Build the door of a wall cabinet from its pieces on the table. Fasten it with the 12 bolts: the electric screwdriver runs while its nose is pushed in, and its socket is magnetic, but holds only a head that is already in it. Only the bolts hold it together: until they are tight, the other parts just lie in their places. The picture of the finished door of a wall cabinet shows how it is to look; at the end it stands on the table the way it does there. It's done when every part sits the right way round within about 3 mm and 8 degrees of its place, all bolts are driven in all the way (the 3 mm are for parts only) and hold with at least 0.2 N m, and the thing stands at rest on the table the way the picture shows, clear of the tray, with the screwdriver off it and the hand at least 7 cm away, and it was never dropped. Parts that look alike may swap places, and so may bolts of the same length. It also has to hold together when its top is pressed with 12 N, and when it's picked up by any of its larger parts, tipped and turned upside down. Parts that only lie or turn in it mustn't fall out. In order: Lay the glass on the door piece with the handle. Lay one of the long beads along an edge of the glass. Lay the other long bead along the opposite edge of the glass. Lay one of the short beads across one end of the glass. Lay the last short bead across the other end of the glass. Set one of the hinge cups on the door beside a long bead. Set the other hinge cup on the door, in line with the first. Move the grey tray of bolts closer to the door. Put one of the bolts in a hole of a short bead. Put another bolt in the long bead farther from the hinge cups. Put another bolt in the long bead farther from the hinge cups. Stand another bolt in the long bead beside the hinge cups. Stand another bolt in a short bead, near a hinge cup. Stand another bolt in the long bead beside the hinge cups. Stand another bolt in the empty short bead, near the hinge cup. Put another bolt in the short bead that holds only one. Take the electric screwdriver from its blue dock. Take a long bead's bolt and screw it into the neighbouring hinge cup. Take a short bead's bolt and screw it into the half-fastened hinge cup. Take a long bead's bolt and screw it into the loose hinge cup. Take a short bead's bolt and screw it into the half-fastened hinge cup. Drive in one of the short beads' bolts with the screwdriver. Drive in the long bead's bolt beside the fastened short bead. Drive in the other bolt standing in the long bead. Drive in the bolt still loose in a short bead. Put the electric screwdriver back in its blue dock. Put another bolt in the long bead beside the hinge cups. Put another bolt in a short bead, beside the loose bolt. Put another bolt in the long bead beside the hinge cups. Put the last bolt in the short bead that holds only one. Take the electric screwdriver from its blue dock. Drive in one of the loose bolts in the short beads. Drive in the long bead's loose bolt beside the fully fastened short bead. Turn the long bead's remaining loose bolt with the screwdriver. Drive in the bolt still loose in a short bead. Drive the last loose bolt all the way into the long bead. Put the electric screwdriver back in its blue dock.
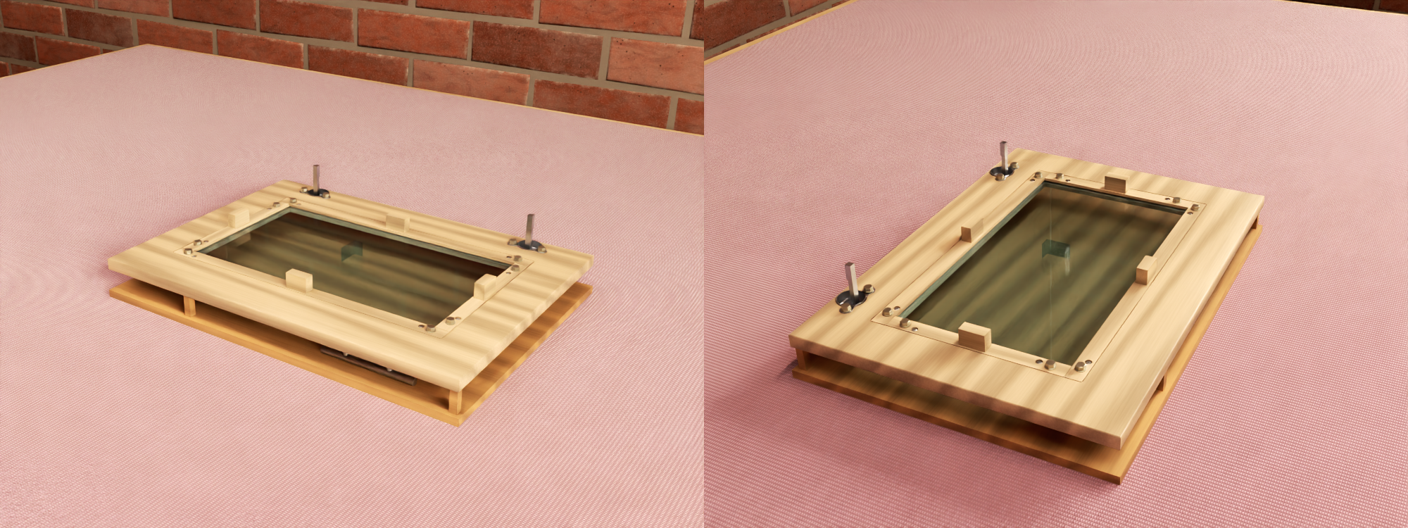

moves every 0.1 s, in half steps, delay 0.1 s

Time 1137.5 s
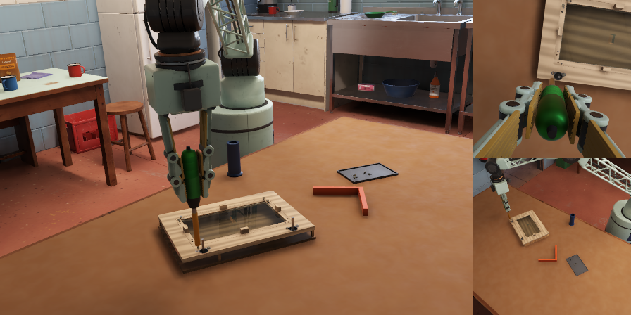C520 R474595471501600503593498537031e487489586

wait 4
R499500504
R496502509
R496504514
R496504516
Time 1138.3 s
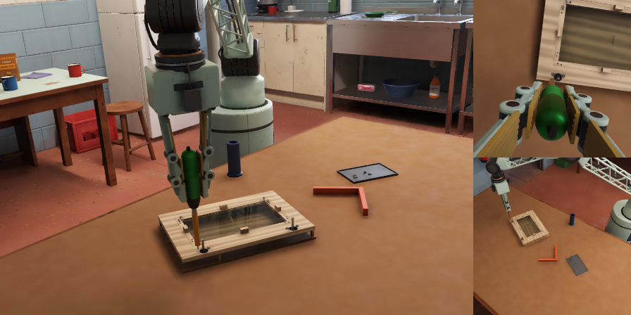C520 R474596473501600503593499537031e486487587

R497504511
R499502504
R500502500
hold
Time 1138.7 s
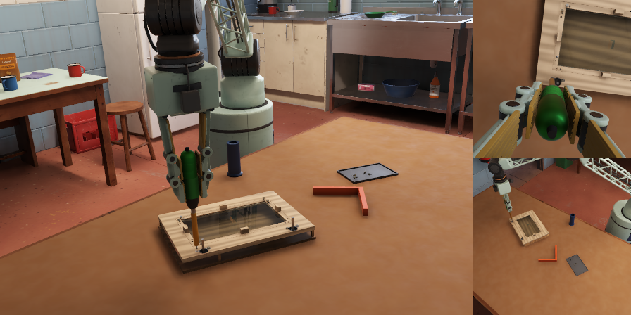C520 R473597475501600503593498537031e486486588

hold
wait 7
R500500500
R500502500
R501504502
